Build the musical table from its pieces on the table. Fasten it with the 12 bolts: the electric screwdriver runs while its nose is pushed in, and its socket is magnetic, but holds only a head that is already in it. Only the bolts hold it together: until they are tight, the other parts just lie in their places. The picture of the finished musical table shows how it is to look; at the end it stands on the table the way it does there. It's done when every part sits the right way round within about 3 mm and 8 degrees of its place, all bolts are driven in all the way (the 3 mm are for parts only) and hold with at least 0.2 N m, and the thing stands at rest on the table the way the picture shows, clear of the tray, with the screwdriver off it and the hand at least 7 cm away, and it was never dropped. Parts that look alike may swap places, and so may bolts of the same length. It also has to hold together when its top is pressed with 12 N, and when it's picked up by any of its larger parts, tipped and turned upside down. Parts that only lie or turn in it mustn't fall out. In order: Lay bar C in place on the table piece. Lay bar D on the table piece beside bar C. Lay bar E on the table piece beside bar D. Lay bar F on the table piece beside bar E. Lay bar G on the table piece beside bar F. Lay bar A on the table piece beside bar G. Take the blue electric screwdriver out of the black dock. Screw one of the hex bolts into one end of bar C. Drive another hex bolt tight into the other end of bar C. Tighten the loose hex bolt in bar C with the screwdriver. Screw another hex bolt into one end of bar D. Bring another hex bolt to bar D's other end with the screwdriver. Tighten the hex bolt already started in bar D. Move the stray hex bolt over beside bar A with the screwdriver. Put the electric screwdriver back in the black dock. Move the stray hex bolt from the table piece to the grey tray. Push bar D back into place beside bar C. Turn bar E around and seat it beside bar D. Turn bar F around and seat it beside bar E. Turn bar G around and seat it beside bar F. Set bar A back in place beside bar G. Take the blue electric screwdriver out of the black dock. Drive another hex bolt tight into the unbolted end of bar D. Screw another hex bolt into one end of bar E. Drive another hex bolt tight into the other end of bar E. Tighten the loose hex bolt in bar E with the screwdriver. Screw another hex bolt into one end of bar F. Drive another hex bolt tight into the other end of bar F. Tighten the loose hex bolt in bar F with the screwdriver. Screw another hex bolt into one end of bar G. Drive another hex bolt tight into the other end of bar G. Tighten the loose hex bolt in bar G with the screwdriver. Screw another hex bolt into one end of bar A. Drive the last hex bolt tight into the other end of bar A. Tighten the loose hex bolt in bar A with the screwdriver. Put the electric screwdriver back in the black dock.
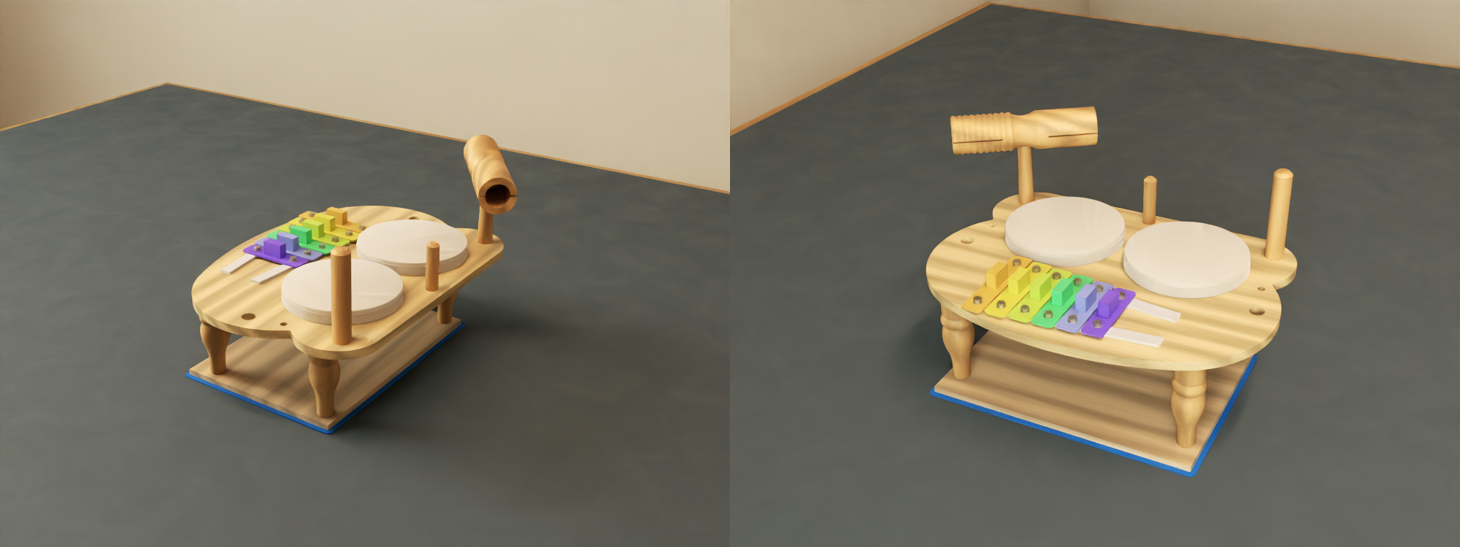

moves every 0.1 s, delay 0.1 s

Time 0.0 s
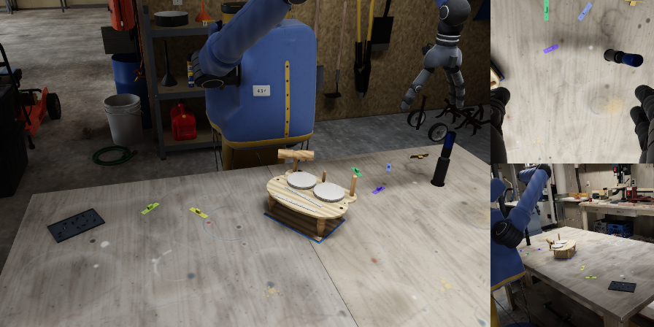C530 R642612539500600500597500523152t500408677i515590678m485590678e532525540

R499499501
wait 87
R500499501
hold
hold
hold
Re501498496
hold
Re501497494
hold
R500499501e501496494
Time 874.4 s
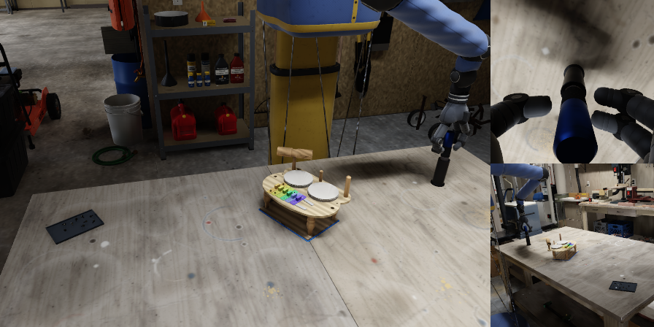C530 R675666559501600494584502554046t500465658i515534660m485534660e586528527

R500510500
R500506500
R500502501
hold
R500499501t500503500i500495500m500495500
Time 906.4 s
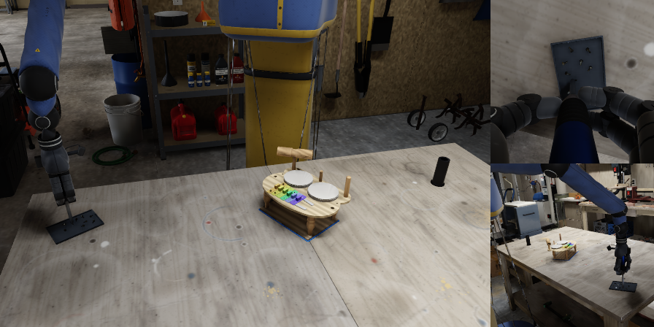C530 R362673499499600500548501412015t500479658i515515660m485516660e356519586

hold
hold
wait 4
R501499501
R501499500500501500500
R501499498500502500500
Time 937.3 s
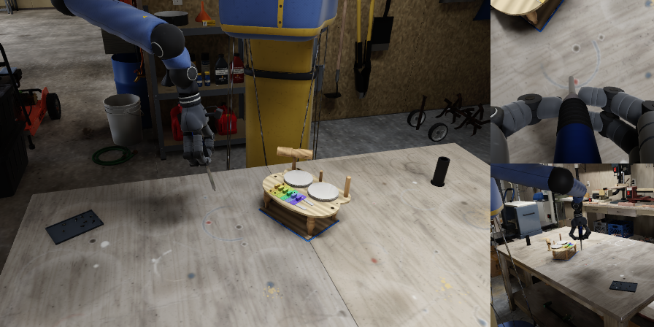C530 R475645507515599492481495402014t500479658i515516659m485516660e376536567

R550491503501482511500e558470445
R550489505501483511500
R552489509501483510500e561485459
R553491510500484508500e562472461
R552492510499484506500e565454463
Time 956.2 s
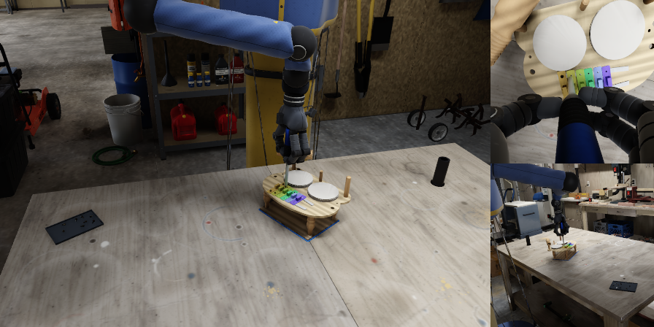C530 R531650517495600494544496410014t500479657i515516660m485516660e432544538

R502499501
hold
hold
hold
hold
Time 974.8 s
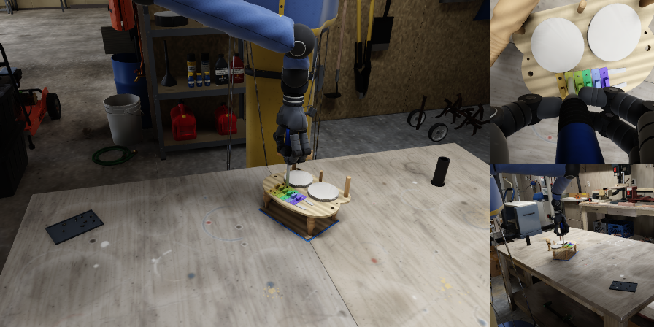C530 R532650517498600493544495410014t500479657i515516660m485516660e435524532

hold
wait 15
R502499502
hold
R502500502
hold
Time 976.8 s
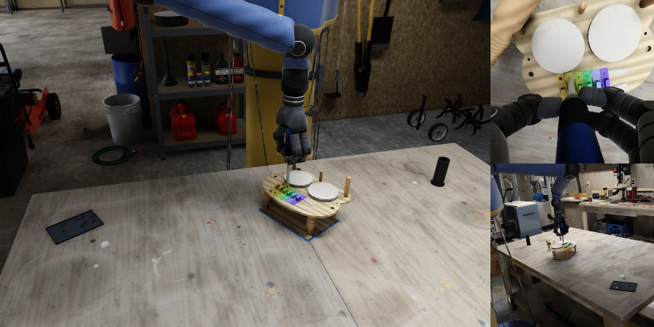C530 R532650517498600493544495410014t500479657i515516660m485516660e435524532

R501499502
Rt500516491
R500499501
hold
R500499500
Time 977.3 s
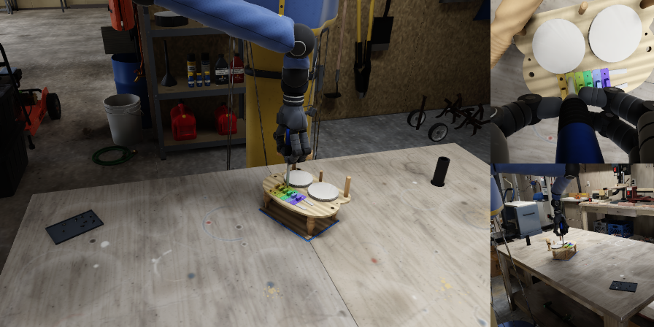C530 R532650517498600493544495410014t500479657i515516660m485516660e435524532

hold
R501499499
hold
R502499501
hold
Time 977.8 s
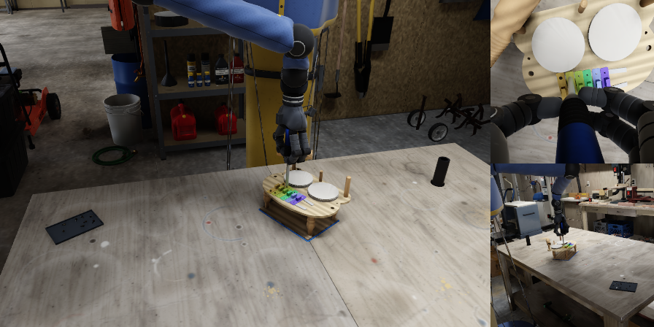C530 R532650517498600493544495410014t500479657i515516660m485516660e435524532

hold
hold
hold
hold
Re485554516
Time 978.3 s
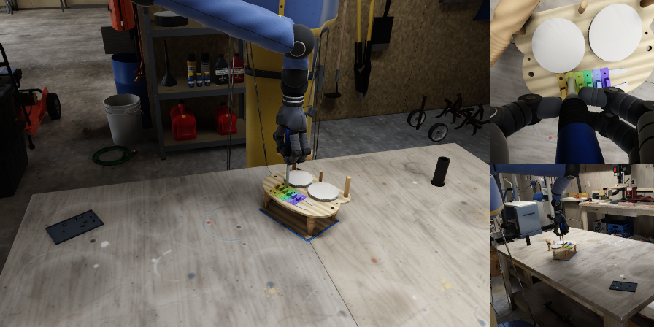C530 R532650517498600493544495410014t500479657i515516660m485516660e435525532

hold
hold
hold
hold
hold
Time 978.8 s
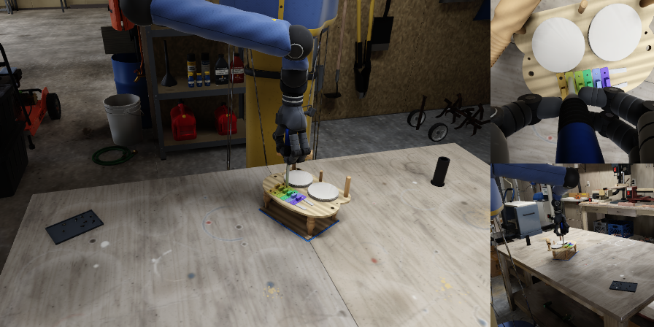C530 R532650517498600493544495410014t500479657i515516660m485516660e431538536

hold
hold
hold
hold
hold
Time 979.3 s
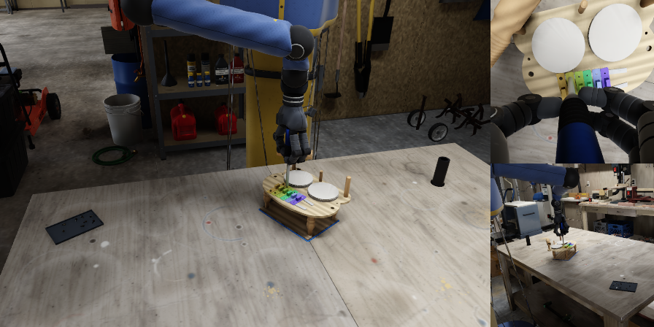C530 R532650517498600493544495410014t500479657i515516660m485516660e431538536

hold
hold
hold
hold
hold
R501499501
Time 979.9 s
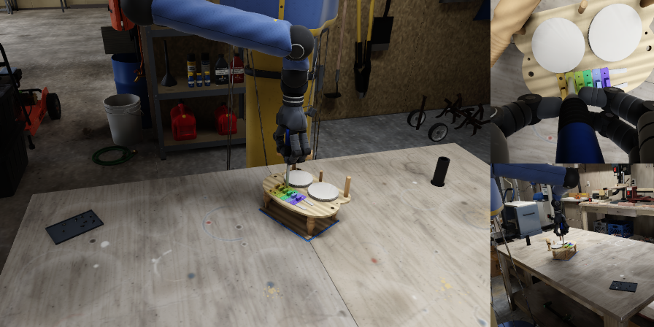C530 R532650517498600493544495410014t500479657i515516660m485516660e431538536

Re500494498
R501500501e501488497
R502501501e502488497
R502502501e502489497
R501502501e502490497
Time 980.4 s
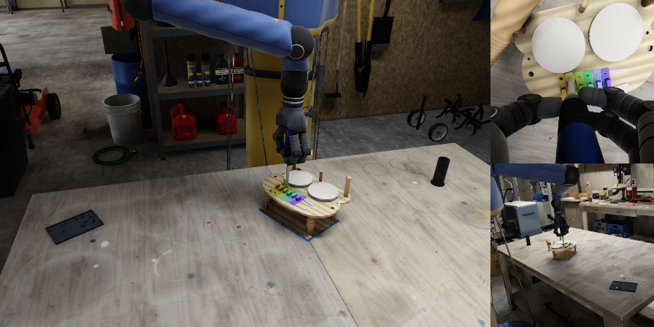C530 R532651517498600493544495410014t500479657i515516660m485516660e433534535

R501503500e501491497
R502503500e502491497
R502503501e502493498
hold
R501502502
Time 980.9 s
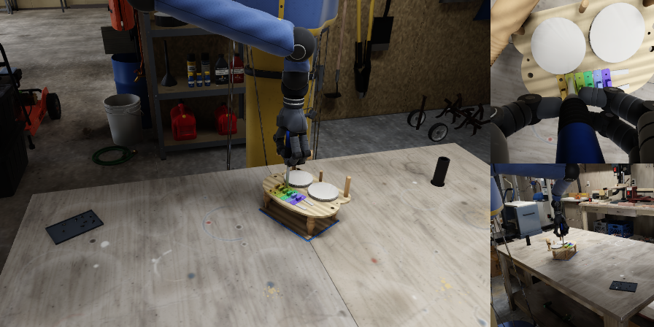C530 R532652517497600493544495410014t500479657i515516659m485516660e435528533

R500502502
hold
R500502501
hold
R500501501
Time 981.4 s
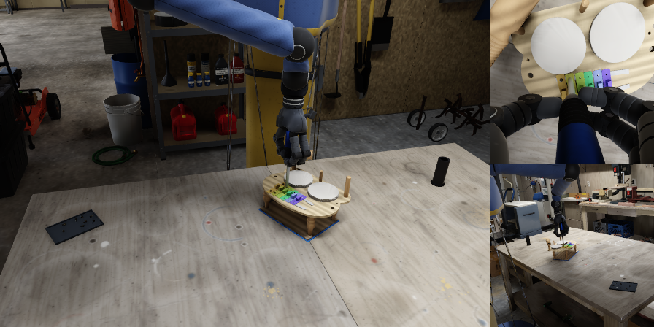C530 R532652517497600493544495410014t500479657i515516659m485516660e435528533

hold
R500501500
hold
hold
hold
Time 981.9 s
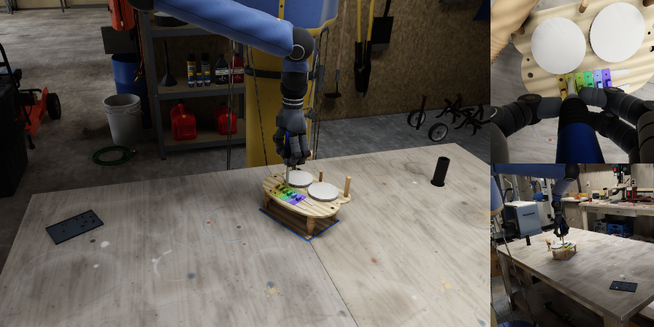C530 R532652517498600493544495410014t500479657i515516659m485516660e434528533

hold
hold
hold
hold
hold
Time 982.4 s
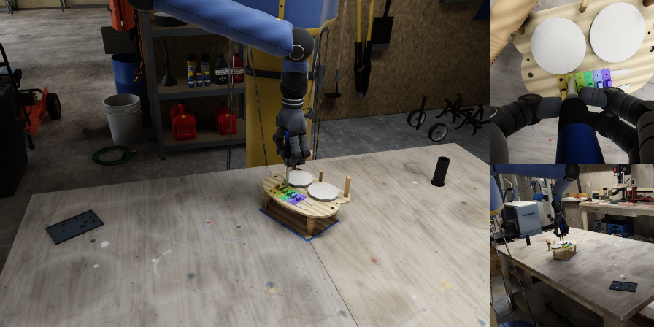C530 R532652517498600493544495410014t500479657i515516659m485516660e434528533

hold
hold
hold
hold
hold
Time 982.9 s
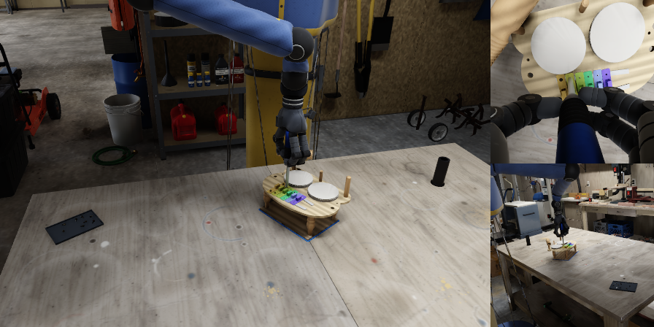C530 R532652517498600494544495410014t500479657i515516659m485516660e434528533

hold
hold
hold
hold
hold
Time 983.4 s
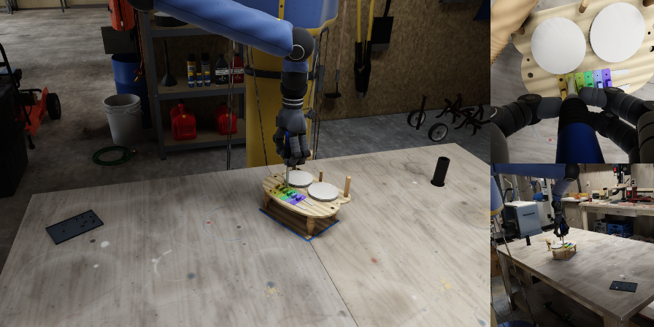C530 R532652517498600494544495410014t500479657i515516659m485516660e434528533

hold
hold
R501502501
R501503501
hold
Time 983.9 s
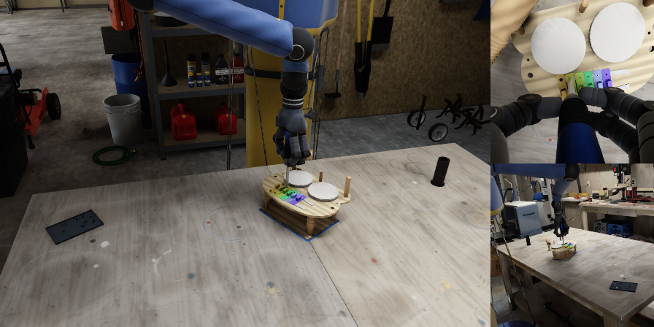C530 R532652517498600493544495410014t500479657i515516659m485516660e434528533

R500502501
hold
R500503501
hold
hold
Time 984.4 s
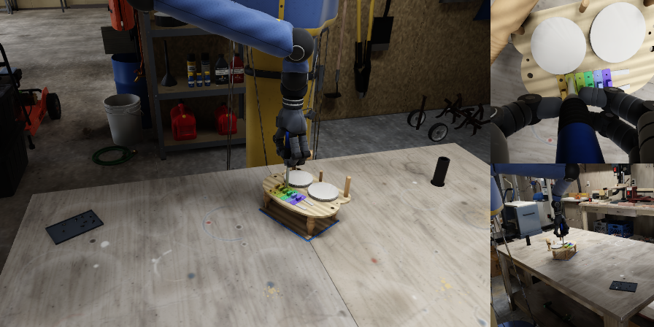C530 R532652517498600493544495410014t500479657i515516659m485516660e434528533

hold
hold
R501503501
hold
hold
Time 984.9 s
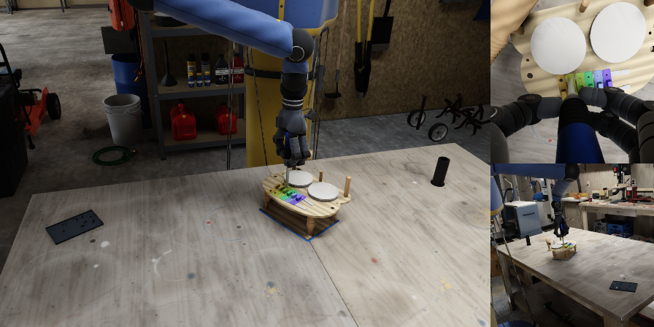C530 R532652517498600493544495410014t500479657i515516659m485516660e434529533

hold
R500503500
hold
hold
hold
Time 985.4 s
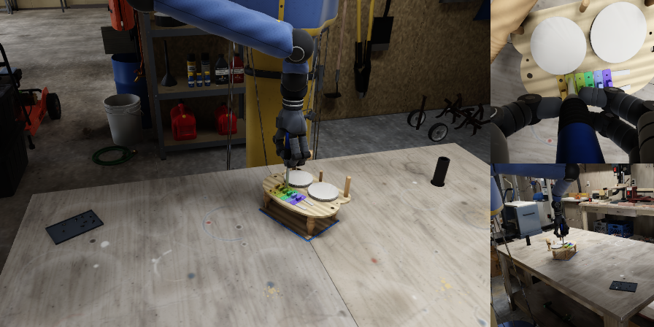C530 R532653517498600493544495410014t500479657i515516659m485516660e434529533

hold
hold
hold
hold
Re485565522
R501502502e485562520
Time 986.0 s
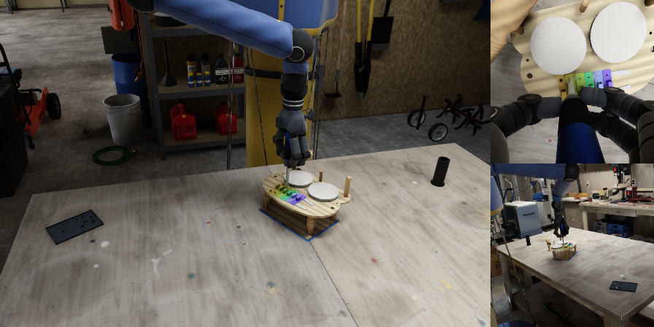C530 R532653517498600493544495410014t500479657i515516659m485516660e434529533

R500502503e492530510
R501499505e500497499
R503498505e502487496
R503498505e502488496
R502497504e501488496
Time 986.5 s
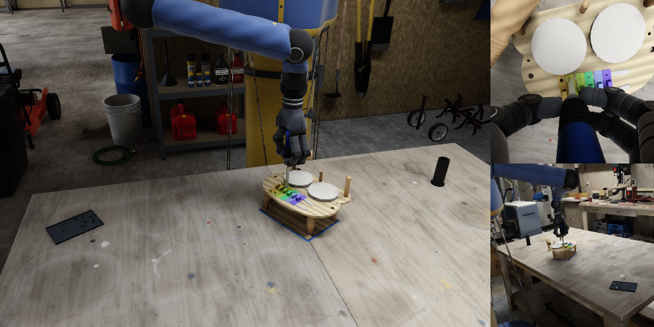C530 R532652518498600493544494410014t500480657i515516659m485517660e432539537

R501497503e500487497
R501495502i500484491e501485496
R501494502e501485496
R501495502e501486496
R501495500e501488497
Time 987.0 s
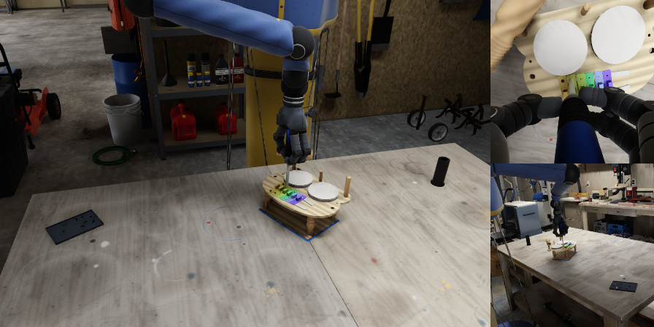C530 R532651519498600493544495410014t500479658i515516660m485516660e433532534

hold
hold
hold
hold
hold
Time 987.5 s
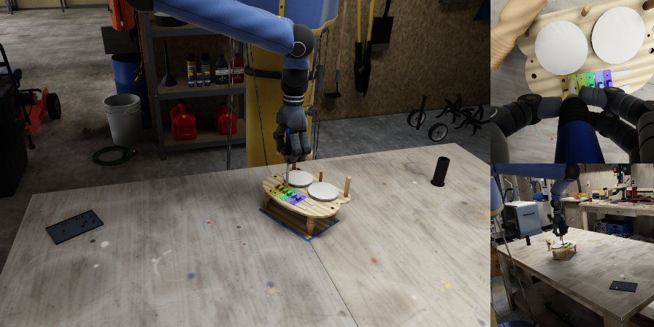C530 R532650519498600493544495410014t500479658i515516660m485516660e434529533

hold
hold
hold
hold
hold
hold
hold
hold
hold
Rm500487494
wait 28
R501497501
R501493501e499490499
R499489502e499481497
R494490506500500499500i500484490e494478498
R491494509501500499500
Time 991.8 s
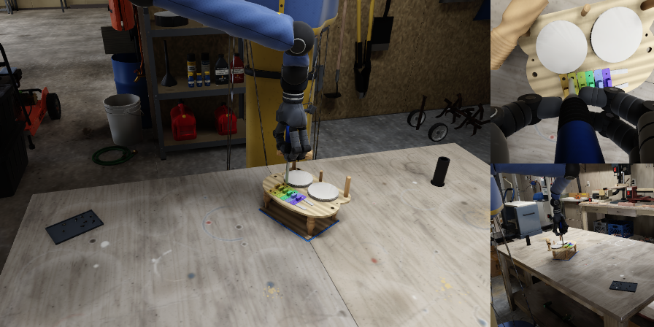C530 R532648519498600493544495410014t500479658i515516660m485516660e434524533

R493499505
R497506503
R501507502
R502504501
R502501501
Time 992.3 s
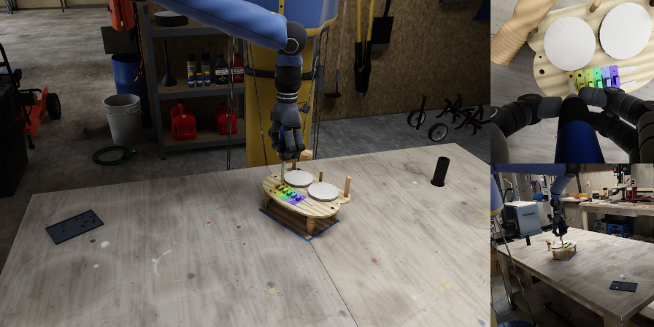C530 R529649521499600494543495410014t500479658i515516660m485516660e431523533

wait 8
Rt500517490
hold
hold
hold
hold
hold
hold
hold
R502500501
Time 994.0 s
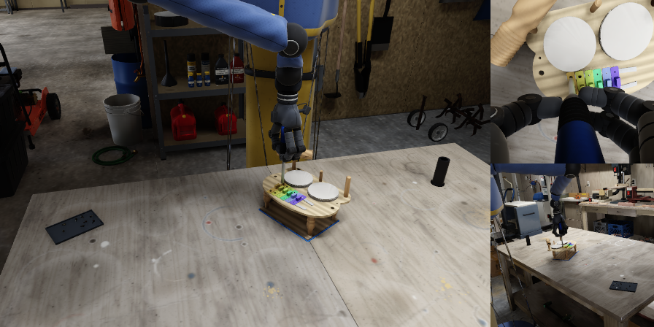C530 R529650521499600494544495410014t500479658i515516660m485516660e431523533

R502502501
R502503501
R502503500
R501503501
R501504501
